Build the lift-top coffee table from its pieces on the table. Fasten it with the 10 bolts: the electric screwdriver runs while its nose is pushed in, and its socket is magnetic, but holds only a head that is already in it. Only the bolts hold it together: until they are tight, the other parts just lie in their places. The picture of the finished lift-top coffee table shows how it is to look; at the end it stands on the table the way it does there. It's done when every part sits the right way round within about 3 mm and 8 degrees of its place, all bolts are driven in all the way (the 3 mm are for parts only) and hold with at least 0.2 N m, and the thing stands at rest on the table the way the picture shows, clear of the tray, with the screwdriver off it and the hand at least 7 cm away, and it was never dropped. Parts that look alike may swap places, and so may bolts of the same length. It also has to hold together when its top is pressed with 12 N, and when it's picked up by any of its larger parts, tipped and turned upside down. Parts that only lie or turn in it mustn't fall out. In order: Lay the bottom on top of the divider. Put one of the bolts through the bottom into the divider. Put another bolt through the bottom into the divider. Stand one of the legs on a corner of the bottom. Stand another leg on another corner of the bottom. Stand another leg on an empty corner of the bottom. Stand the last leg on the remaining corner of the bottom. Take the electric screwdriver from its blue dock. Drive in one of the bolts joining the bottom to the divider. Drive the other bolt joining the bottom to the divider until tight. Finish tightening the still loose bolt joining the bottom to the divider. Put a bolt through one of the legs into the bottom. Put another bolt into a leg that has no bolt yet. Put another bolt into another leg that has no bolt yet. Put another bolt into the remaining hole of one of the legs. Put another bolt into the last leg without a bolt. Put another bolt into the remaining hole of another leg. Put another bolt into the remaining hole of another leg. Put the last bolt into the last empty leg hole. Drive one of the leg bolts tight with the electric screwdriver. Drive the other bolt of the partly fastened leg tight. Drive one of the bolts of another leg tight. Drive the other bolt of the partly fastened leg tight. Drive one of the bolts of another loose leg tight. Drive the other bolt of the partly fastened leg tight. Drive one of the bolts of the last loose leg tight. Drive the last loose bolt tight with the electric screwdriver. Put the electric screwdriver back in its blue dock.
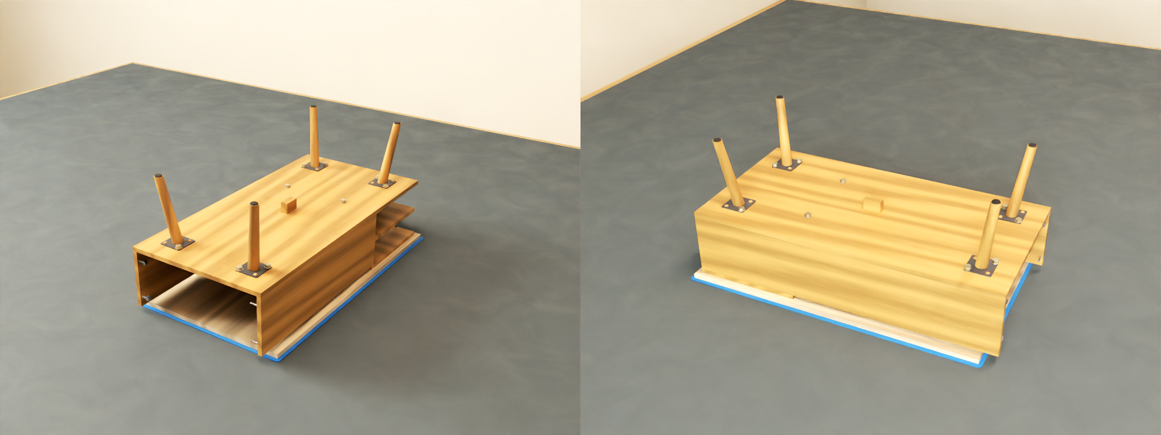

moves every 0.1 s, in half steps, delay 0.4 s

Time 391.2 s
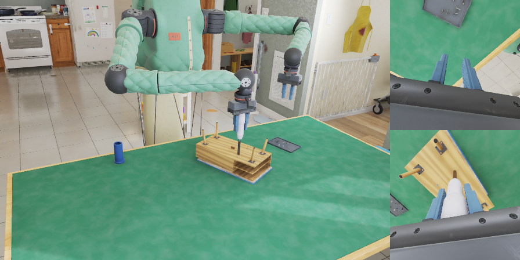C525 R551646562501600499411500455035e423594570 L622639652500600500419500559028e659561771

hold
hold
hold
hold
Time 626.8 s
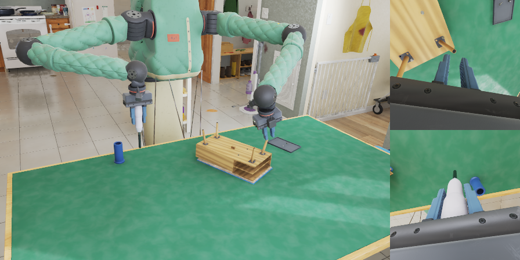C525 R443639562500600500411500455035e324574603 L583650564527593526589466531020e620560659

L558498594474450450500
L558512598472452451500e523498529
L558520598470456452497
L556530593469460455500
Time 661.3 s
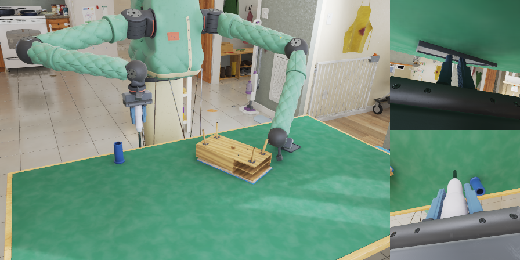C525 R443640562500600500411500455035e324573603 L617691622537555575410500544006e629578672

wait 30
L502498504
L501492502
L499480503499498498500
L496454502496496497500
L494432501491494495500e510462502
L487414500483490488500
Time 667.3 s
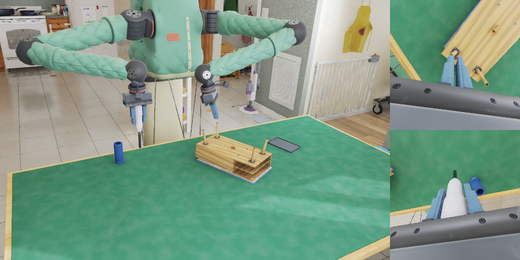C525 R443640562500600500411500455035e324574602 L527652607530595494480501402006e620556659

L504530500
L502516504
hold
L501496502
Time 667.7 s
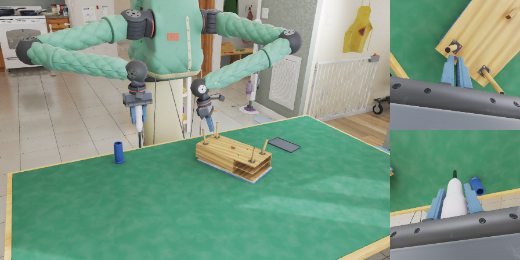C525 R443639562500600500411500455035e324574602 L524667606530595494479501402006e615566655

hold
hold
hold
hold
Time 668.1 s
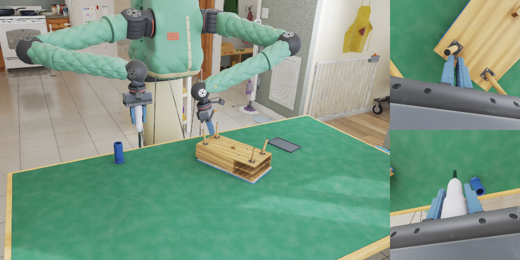C525 R443640562500600500411500455035e324573602 L524670606530595494479500402006e614568655

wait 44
L504502503
L505504502
L507506501
L505506502
L504504503
L504502503
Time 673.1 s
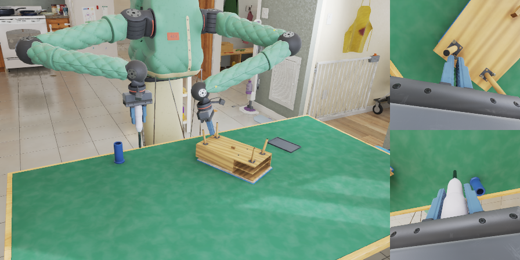C525 R443640562500600500411500455035e324573602 L525671605530595494479500402006e615569655

L502500504
hold
L497498504
L496500502
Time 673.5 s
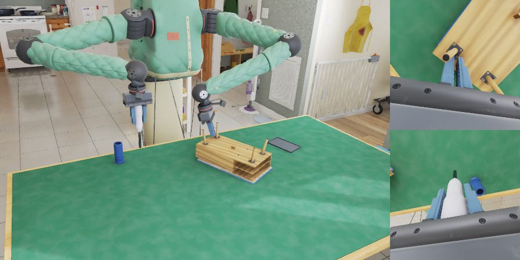C525 R443640562500600500411500455035e324573602 L526672605530595494479500402006e615569655

L499500498
L502498499
L503496501
L504498503
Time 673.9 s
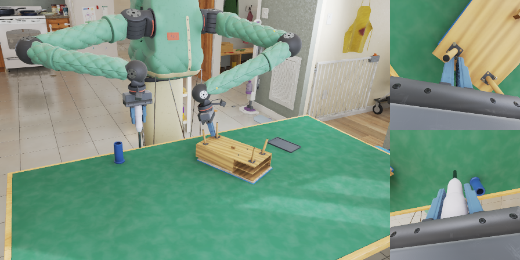C525 R443640562500600500411500455035e324573602 L526672605530595494479500402006e615570655

hold
L502498504
L502500504
hold
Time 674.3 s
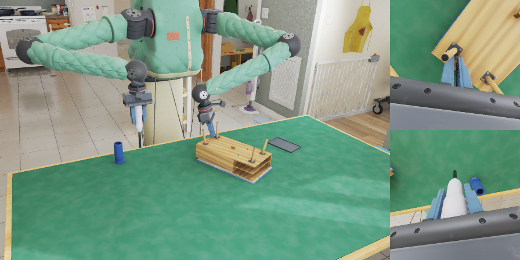C525 R443640562500600500411500455035e324573602 L526673605530595494479501402006e615570655

hold
hold
hold
hold
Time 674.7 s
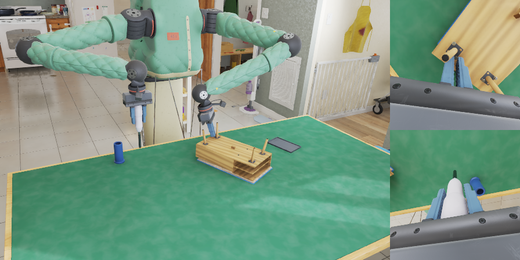C525 R443640562500600500411500455035e324573602 L526673605530595494479500402006e615570655

hold
hold
hold
hold
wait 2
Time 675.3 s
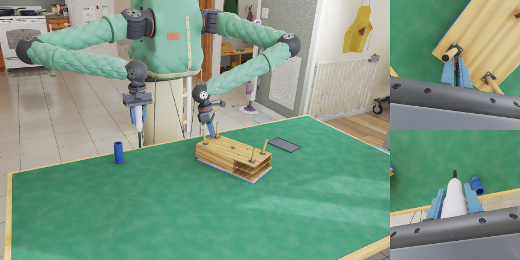C525 R443640562500600500411500455035e324573602 L526673605530595494479500402006e615570655

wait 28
L501498502
hold
hold
hold
hold
hold
hold
hold
hold
hold
hold
hold
hold
hold
L502502504
L502504504
L503506501
hold
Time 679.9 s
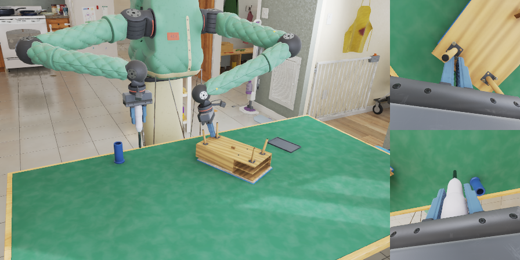C525 R443640562500600500411500455035e324573602 L526673605530595494479500402006e615570655

L504500503499500498514
L504500503499500498511
hold
hold
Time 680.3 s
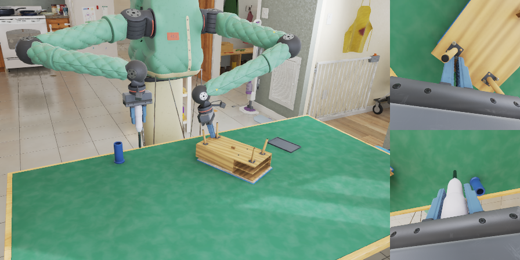C525 R443640562500600500411500455035e324573602 L525674605529595494479501402006e615571655

hold
L499498503
R504492503 L496494502e492498493
R511488504 L493482503
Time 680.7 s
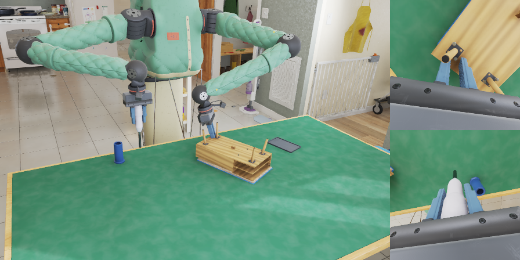C525 R443640562500600500411500455035e324573602 L526674605530595494479500402017e615571655

R517486503 L490466507
R529486504 L488448512499500503500e500476496
R543486502e542520467 L492426515
R562488499 L502412519502500504500
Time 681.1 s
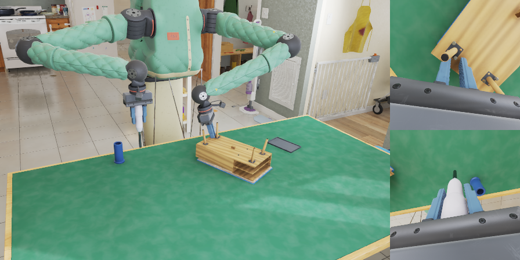C525 R444639562500600500411500455035e325573602 L525673605530595494479500402017e614570654

R575486495500500500500 L514406520501500506500
R588492498 L529416528503500510500
R596490496 L547416533503500510500
R605492496 L563422539503500512500e567460574
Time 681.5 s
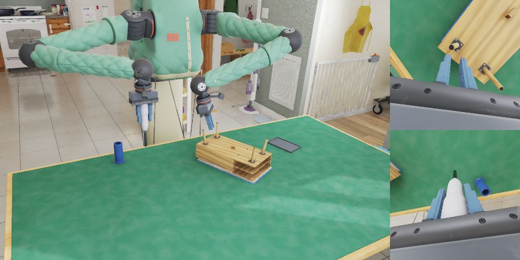C525 R453637561500600500411500455035e332576596 L523658607529596494479500402017e617560656

R606492494 L573430541503500512500
R607494493 L581440543503500512500
R605500492500500500500 L587450547503500512500
R604496490 L591456545501498511500e565484613
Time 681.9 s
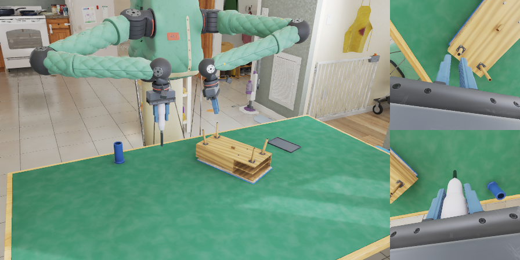C525 R470636560500600501411500455035e345580588 L531643613522597495479500402017e625554665

R607494491 L594462548503498510500
R609496492 L596468547503500510500
R607496491e613512468 L597472544503500510500
R607500491 L599476544503500510500e537502620
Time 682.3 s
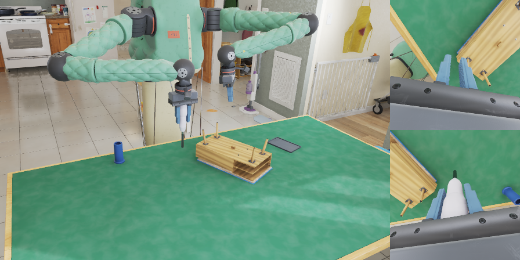C525 R492636558499600501411500455035e365584578 L548631621514599497479500402017e641548686

R607500491 L601480545502500508500
R606496489 L600484541501500506500
R603504488 L600498541503500505500
R596504487 L596504538503500505500e512512590
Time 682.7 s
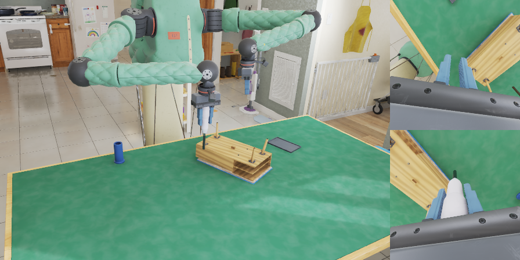C525 R515637556499600501411500455035e387587571 L569626631506600498480499402017e653546713

R589504486 L598508537
R575502486 L592514538
R562504486 L584522537
R547502486 L572526530
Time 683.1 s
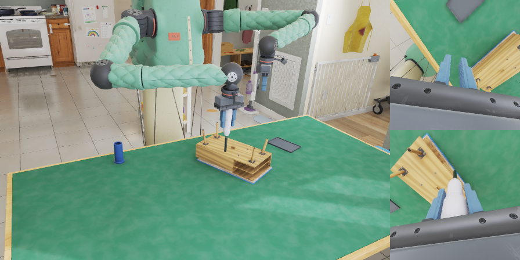C525 R538638553499600501411500455035e410588568 L590624640501600499479499402017e659548740

R532500487 L560532524
R519500489502500499500 L546536518
R508498494 L532538516e499508507
R503496496 L519532511
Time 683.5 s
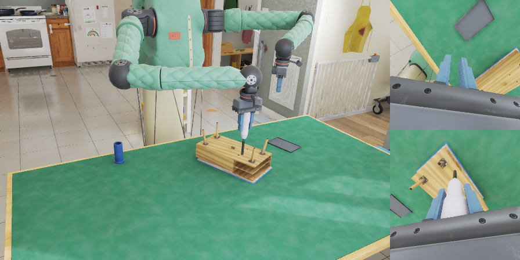C525 R555639550499600501411500455035e428588569 L610628647500600499479499402017e660551760

L511520508
L503510505500500500500
hold
hold
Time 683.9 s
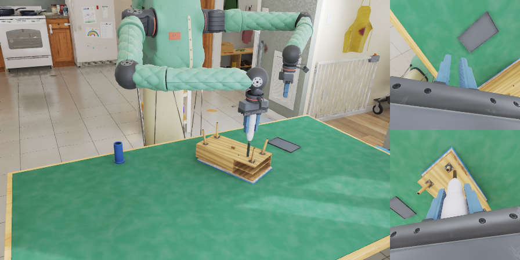C525 R559640548499600502411500455035e434588569 L620637651500600500479500402017e660553767

R496496502
L496496500
hold
hold
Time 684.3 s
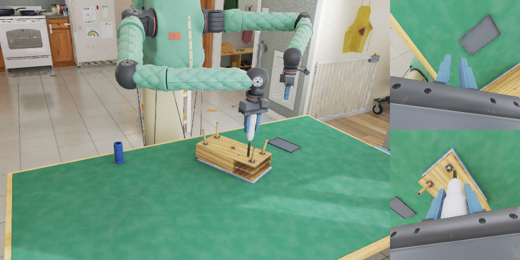C525 R559640548499600502411500455035e434588569 L621639652500600500479500402017e660554769

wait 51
R498496501
R498500501
R500502500
R502504499
R502504499
R502504499
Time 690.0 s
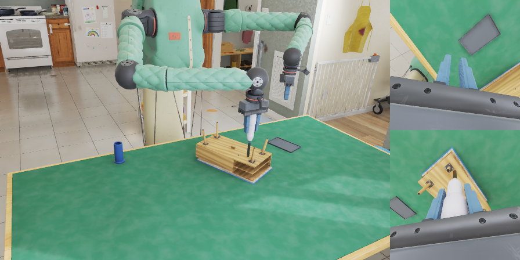C525 R559640548499600502411500455035e434588569 L621639652500600500479500402017e660554768

R502504499
R500504500
R498504501
R496504502
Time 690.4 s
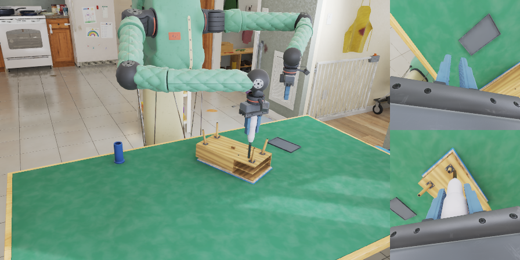C525 R560642548499600502411500455035e435589570 L621639652500600500479500402017e660554768

R496504502
R496504502
R496504502
R496506502
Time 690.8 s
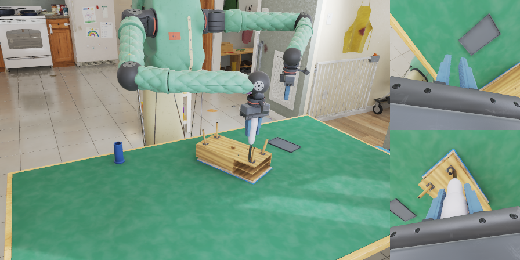C525 R561644548499600502411500455035e436590570 L621639652500600500479500402017e660554768

R496506502
R496508502500500500500
hold
R496506502
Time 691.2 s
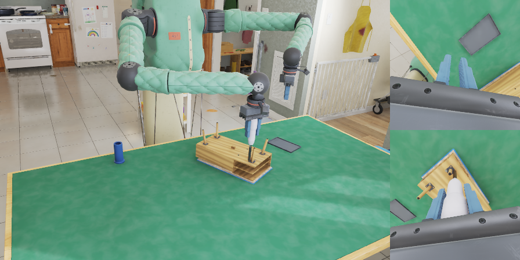C525 R560645548499600502411500455035e436590570 L621639652500600500479500402017e660554768

R496506502
hold
hold
R496506502
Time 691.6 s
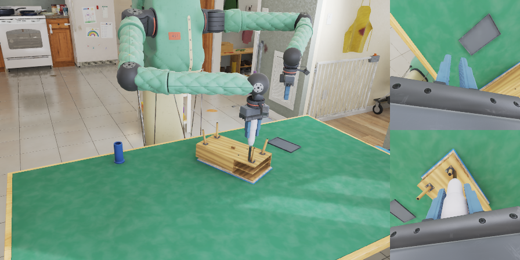C525 R560646548499600502411500455035e435591570 L621639652500600500479500402017e660554768

hold
hold
hold
R496506502
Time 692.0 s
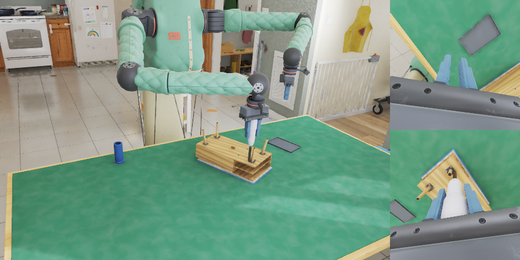C525 R560646548499600502411500455035e435591570 L621639652500600500479500402017e660554768

hold
hold
hold
hold
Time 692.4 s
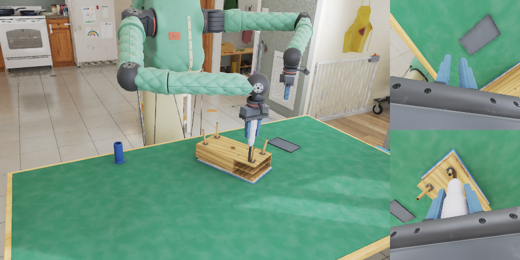C525 R560646548499600502411500455035e435591570 L621639652500600500479500402017e660554768

hold
R498506501
hold
hold
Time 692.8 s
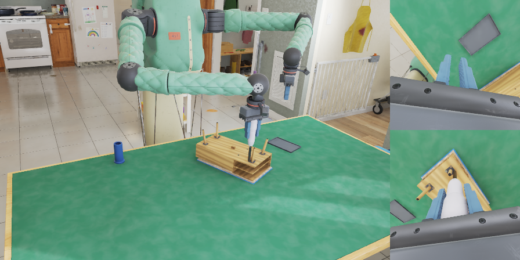C525 R560646548499600502411500455035e435591570 L621639652500600500479500402017e660554768

R496506500
hold
hold
hold
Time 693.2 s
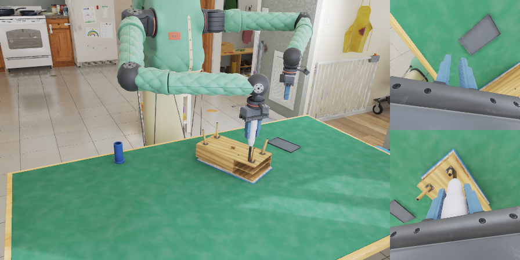C525 R560646548499600502411500455035e436591570 L621639652500600500479500402017e660554768

hold
R496506502
hold
hold
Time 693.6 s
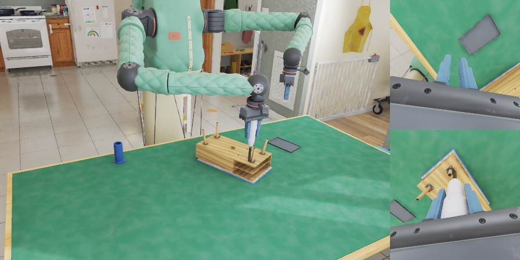C525 R560646548499600502411500455035e436591570 L621639652500600500479500402017e660554768

hold
R496506500
hold
R498506501
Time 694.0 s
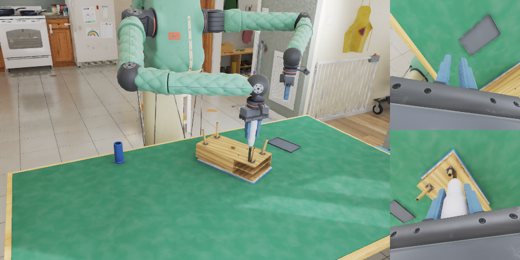C525 R560646548499600502411500455035e436591570 L621639652500600500479500402017e660554768

R498506501
hold
R496506500
hold
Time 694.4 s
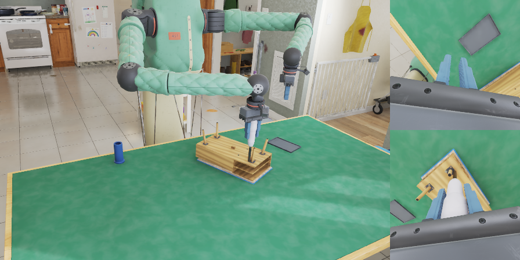C525 R560646548500600502411500455035e435591570 L621639652500600500479500402017e660554768

hold
hold
hold
hold
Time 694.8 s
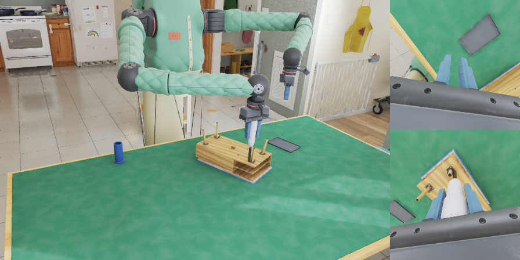C525 R560647548499600502411500455035e436591570 L621639652500600500479500402017e660554768

hold
hold
hold
hold
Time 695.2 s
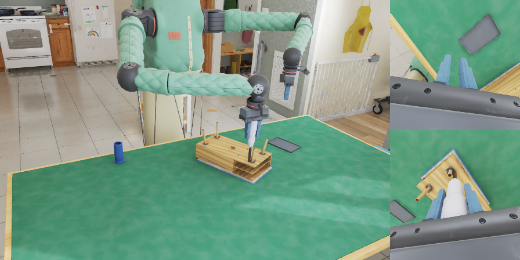C525 R560647548499600502411500455035e436591570 L621639652500600500479500402017e660554768

hold
hold
hold
hold
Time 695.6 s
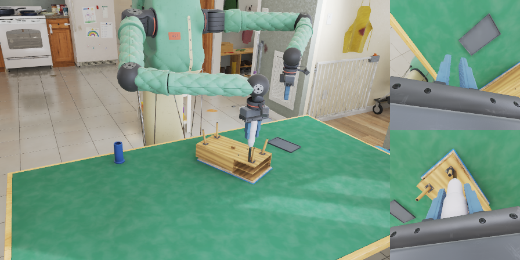C525 R560647548499600502411500454035e436591570 L621639652500600500479500402017e660554768

hold
hold
hold
hold
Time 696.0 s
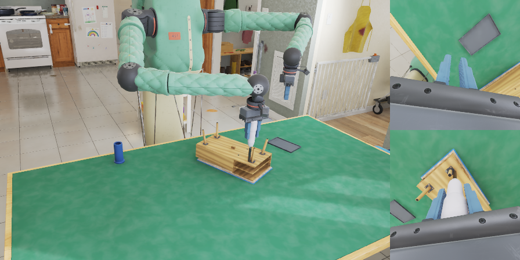C525 R560647548499600502411500454035e436591570 L621639652500600500479500402017e660554768

hold
hold
hold
hold
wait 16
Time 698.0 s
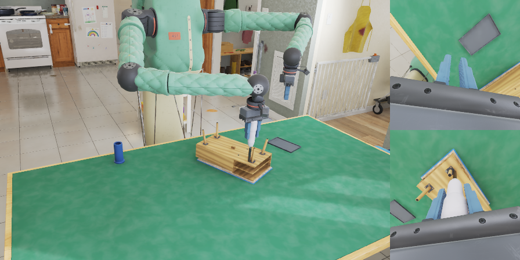C525 R560647548499600502411500455035e436591570 L621639652500600500479500402017e660554768

hold
hold
hold
hold
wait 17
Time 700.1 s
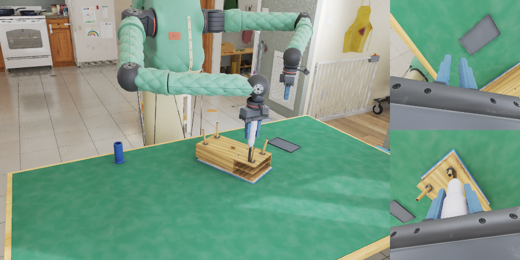C525 R560647548499600502411500455035e436591570 L621639652500600500479500402017e660554768

hold
hold
R496502502
R496498502
R495492504
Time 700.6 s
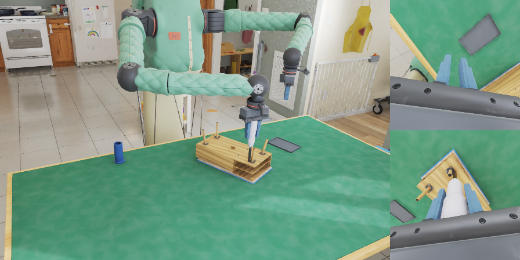C525 R560647548499600502411500455035e436591570 L621639652500600500479500402017e660554768

R495484507
R499476516
R508464525
R519462526
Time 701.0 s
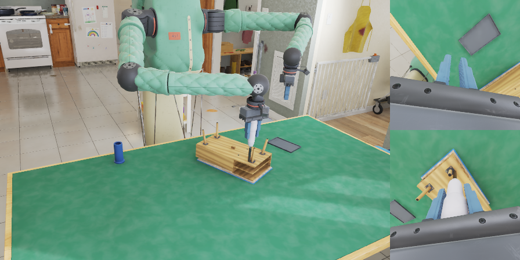C525 R560646548499600502411500455035e435591570 L621639652500600500479500402017e660554768

R527474518
R527484505
R525492492
R515496484
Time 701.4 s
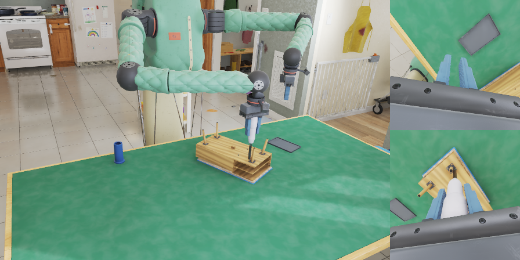C525 R561643550499600501411500455035e436589570 L621639651500600500479500402017e660554769

R506498488
R499496494
hold
R498494501
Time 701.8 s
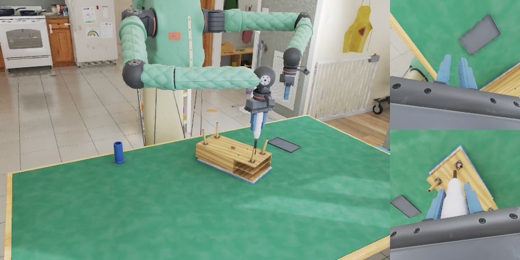C525 R568640551499600502411500455035e442588571 L621639652500600500479500402017e660554768

hold
hold
hold
hold
